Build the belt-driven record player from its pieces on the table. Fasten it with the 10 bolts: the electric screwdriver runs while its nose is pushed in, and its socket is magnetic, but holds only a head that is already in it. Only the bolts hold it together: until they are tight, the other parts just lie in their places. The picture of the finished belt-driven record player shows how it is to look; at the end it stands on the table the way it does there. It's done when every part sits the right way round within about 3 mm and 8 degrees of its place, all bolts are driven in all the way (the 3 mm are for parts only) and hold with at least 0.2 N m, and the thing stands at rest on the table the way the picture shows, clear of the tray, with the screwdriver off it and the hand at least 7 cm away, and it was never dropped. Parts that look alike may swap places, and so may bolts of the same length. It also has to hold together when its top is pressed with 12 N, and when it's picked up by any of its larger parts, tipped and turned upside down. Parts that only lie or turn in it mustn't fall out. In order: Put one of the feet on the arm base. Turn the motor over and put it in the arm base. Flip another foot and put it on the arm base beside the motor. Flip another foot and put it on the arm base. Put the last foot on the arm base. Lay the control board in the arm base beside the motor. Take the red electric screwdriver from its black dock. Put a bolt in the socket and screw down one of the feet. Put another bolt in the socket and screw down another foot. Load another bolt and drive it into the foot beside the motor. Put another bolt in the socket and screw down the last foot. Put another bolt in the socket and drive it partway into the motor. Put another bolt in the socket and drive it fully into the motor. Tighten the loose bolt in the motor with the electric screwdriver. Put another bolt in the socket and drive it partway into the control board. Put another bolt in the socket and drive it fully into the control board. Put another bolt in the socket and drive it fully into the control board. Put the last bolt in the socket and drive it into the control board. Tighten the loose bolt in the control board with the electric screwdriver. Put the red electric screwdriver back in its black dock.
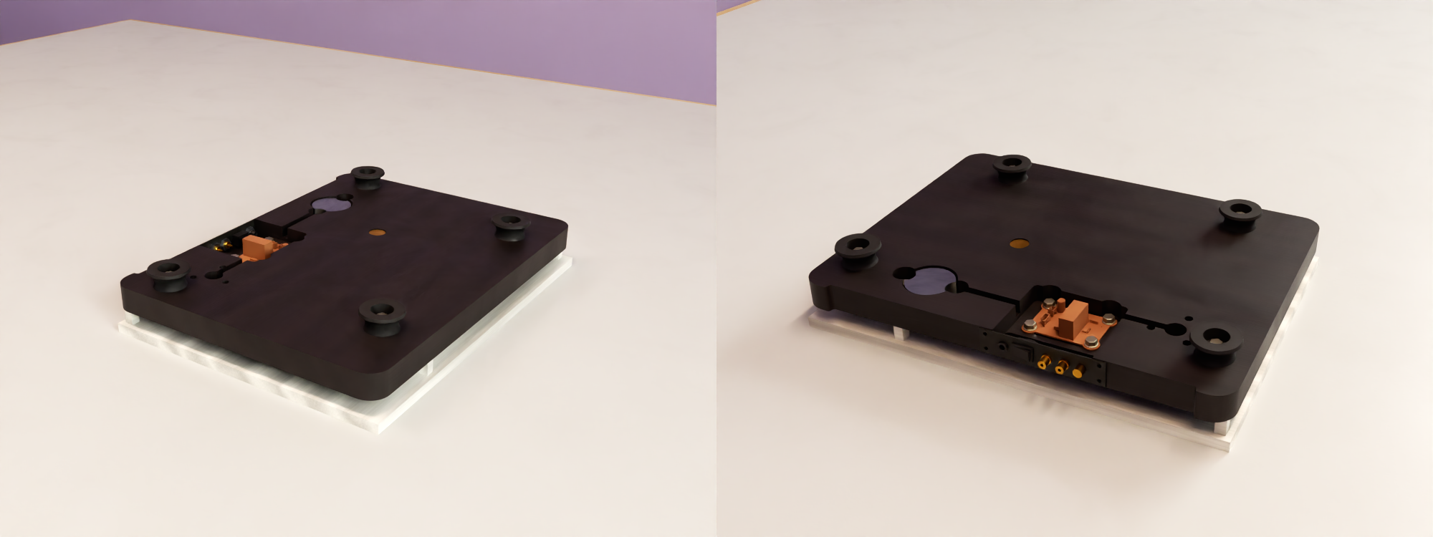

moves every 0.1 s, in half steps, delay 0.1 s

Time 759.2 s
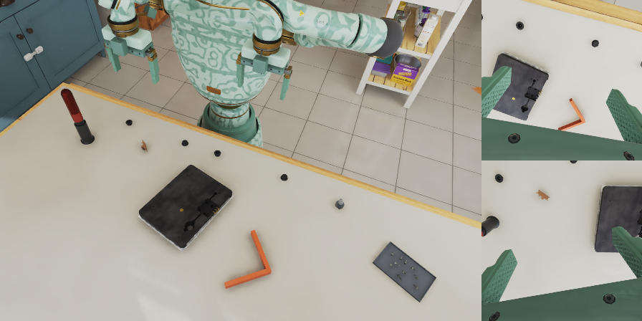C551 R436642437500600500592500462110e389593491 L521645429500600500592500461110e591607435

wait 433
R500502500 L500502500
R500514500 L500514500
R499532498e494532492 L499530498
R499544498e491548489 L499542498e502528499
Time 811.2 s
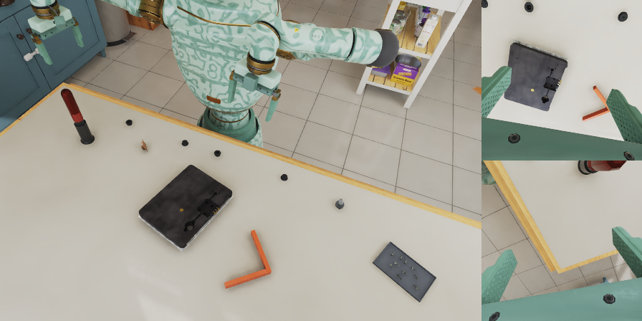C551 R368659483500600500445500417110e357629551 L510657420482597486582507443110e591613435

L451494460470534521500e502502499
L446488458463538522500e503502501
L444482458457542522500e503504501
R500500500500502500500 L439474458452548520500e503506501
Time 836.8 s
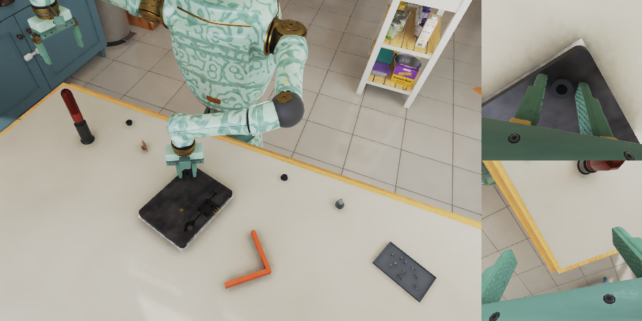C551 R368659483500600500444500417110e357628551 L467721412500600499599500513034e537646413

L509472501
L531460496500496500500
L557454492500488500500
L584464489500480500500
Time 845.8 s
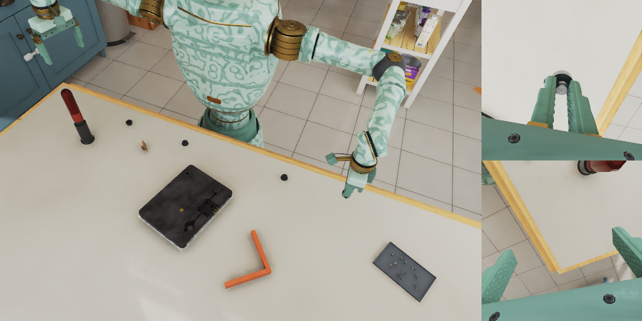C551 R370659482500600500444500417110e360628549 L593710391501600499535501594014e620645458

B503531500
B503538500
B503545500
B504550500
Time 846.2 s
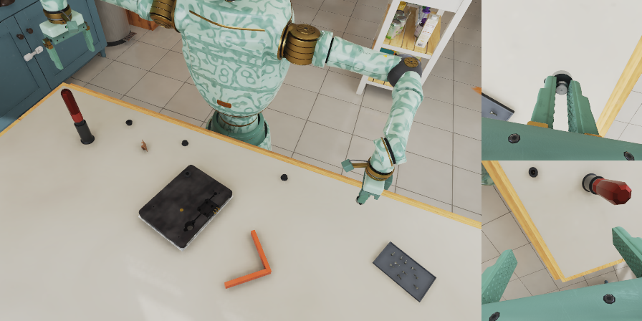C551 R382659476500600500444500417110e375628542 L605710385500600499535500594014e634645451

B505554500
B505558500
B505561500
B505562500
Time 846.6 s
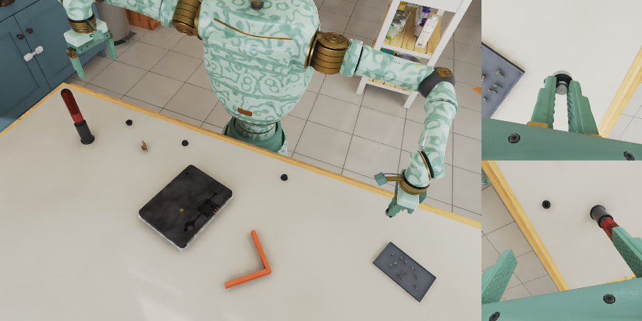C551 R404659465500600500444500417110e397628530 L627710374500600499535500594014e656645440

B505562500
B505561500
B505560500
B504557500
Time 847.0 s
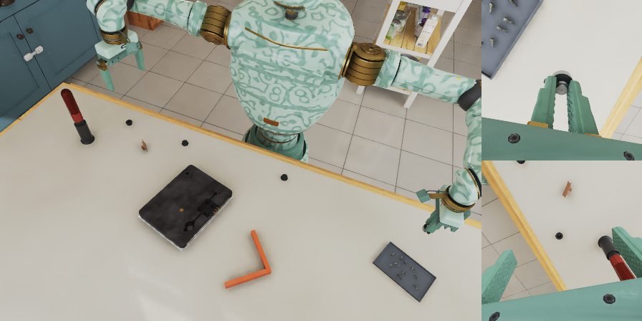C551 R431659451500600500444500417110e420628518 L654710360500600499535501594014e680645427

B504552500
B504547501
B503541500
B503534500
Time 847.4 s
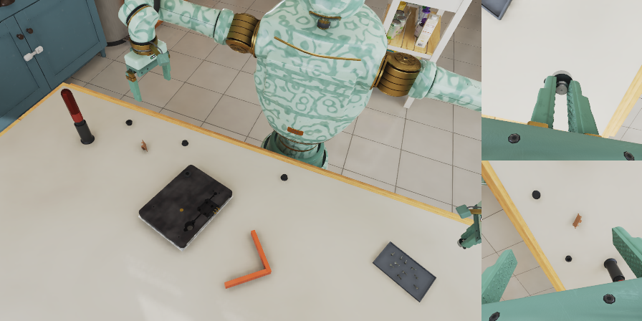C551 R450659441500600500444500417110e439628509 L673710351500600499535500594014e698645418

B502528500
B501520500
B501511500
hold
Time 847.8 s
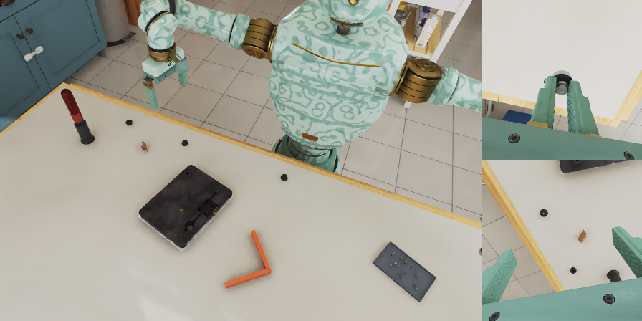C551 R458659437500600500444500417110e447628504 L681710347500600499535501594014e706645414

hold
hold
hold
hold
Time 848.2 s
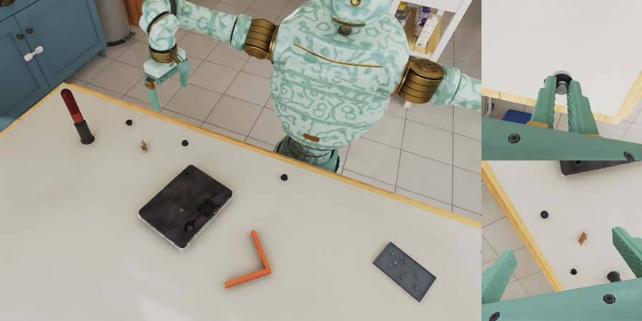C551 R457659437500600500444500417110e447628504 L681710347500600499535501594014e706645414

hold
hold
hold
hold
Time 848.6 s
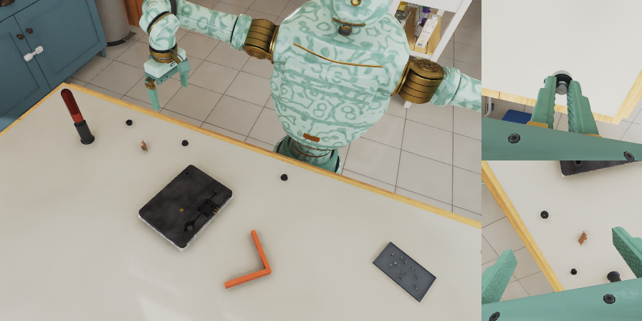C551 R457659437500600500444500417110e447628504 L680710347500600499535501594014e706645414

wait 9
R504502498 L498492501
R508504494 L494478500
R521510487498504496500 L476468505502500504500
R537518478496508491500 L450464514505500511500
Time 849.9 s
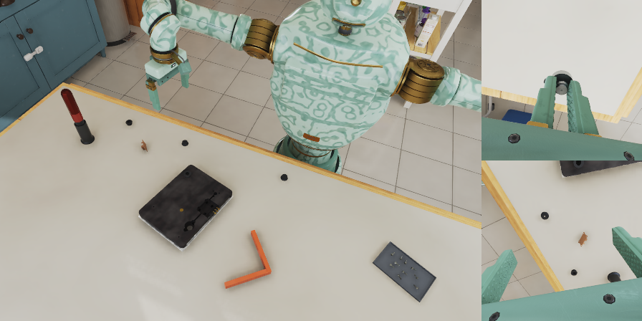C551 R460660435501600500443501418110e447628503 L678706347499600500535501594014e706645414

R546524470495514483500 L422466521508500518500
R554526463491524473500 L402476525511502528500
R557526459491530467500 L392486527515502535500
R562526461490532461500 L391492530515500537500
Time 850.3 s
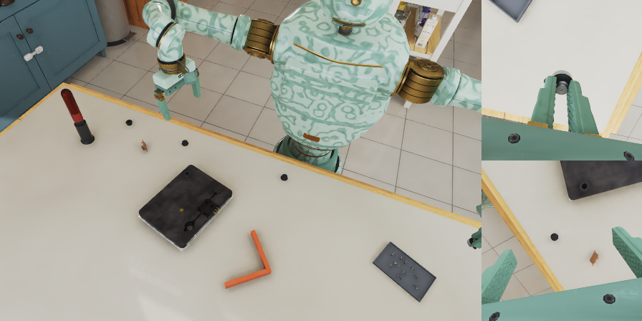C551 R471666428517598494432508427110e446630500 L658701352481598507536500593014e705644411

R564526461493534457460 L394492531516500539500
R562526461495536457460 L393490529516502539500
R564526461497534456460 L390492528514502540500
R564524461498532453469 L389494529514500540500
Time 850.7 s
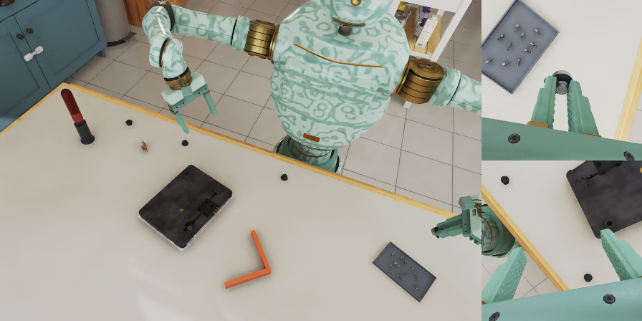C551 R484672419544588483421529446061e445634498 L635700358456588519537499593014e703644406

R564522461500530452500 L390492528514500540500
R564520461502530452500e498512490 L392492527516500539500
R564520461504528453500 L392490527516500539500e477502466
R562520461506526452500 L392488527514500540500
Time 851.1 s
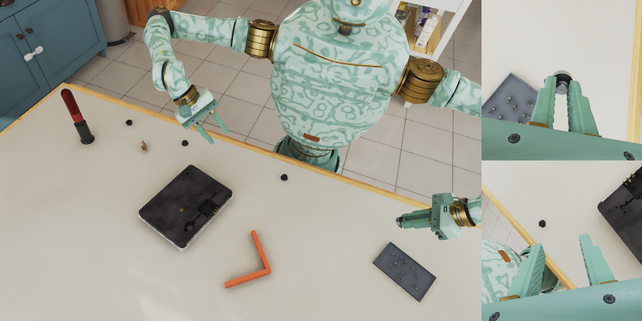C551 R498677410567570473426557464040e445637496 L612698364434569528538498593014e698645399

R560522462510524450500 L393486529513500538500
R557524461511522448500 L396488530513498538500
R557522461512518450500 L397488528514498540500e464522461
R556520464512516450500 L395488528514500540500
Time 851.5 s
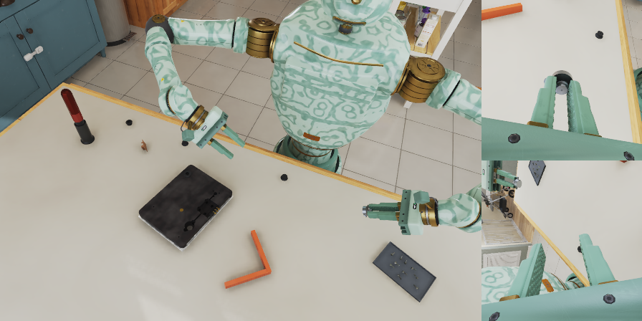C551 R511682402583544467448583480040e444643488 L589696371418545535538499592014e691649391

R556520462514514449500 L394488527513500538500
R554520463515512448500 L396488526516498539500
R554520463515510453500 L399486522515498537500
R555522464513508458500 L398486525513498536500
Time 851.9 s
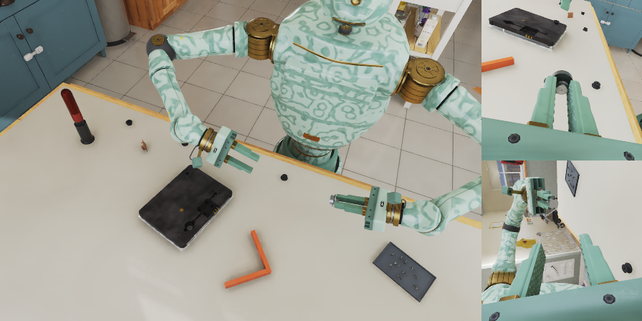C551 R522686395591519464477597492040e446655478 L569693376410521538539499592014e679660383

R552522468510506466500 L400490526510498528500e432564476
R544520471506504478500 L409494525508498520500
R534514477504502488500 L426496520505498511500
R521508487 L453498513
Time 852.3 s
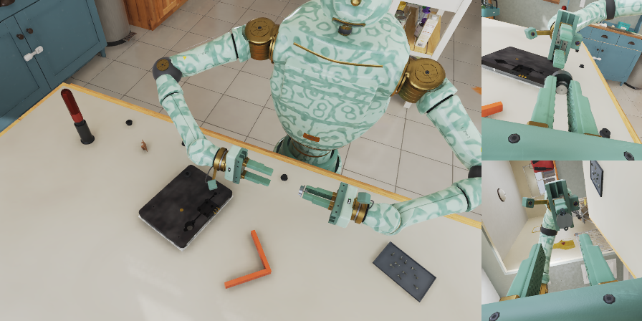C551 R532690388592502462498600500040e451666469 L549691381408501539539500592014e665671378

R511506495 L474500506
L488502503
hold
hold
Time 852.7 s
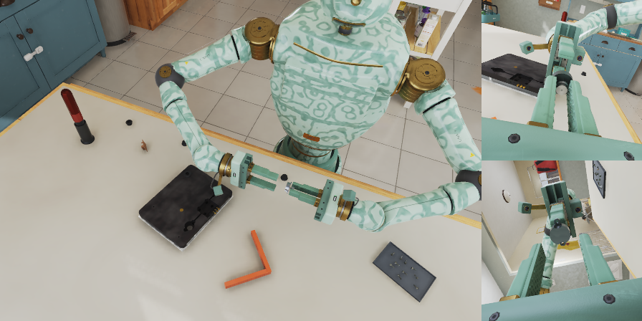C551 R534692386592501461499600500040e451667468 L543691382408500538538500592014e662673378

hold
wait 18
R506498498
R511500495
R518500492499500498500
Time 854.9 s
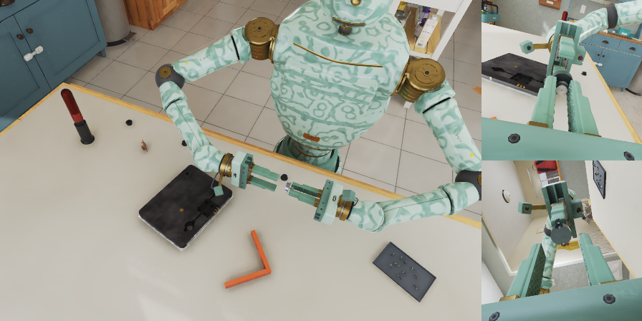C551 R535691386592501461499600500040e452667467 L543691382408500538538500592014e662673378

R527500491498500496500e511508478
R528500490
R524498490
R515498494500500500500
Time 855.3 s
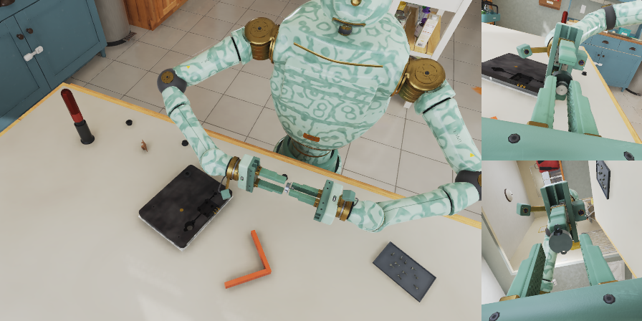C551 R541692384592499461501600499040e454669463 L544691382408500538538500592014e663673378

R507498497
hold
hold
R500498500500500500494
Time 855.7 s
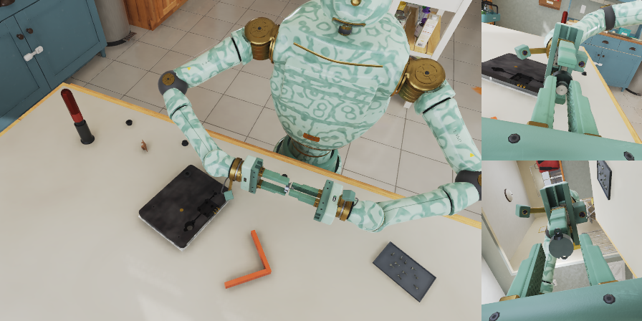C551 R542691383592499461501600499036e454669463 L544691382408500538538500592014e663673378

hold
R501500502500500500494
hold
R501500502500500500494
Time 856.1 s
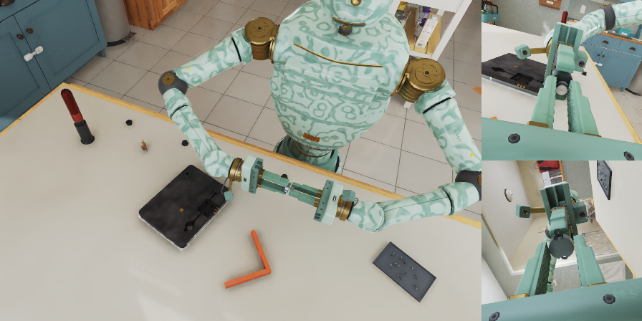C551 R542691383592499461501600500026e454669463 L544691382408500538538500592014e663673378

hold
hold
hold
R500498500500500500494
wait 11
L501498502500500500519
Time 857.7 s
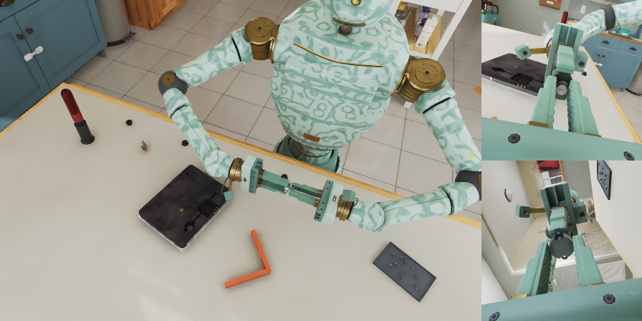C551 R542691383592499462501600500026e454669462 L543691382408500538538500592017e663673378

hold
hold
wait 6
L502500499
L507500497
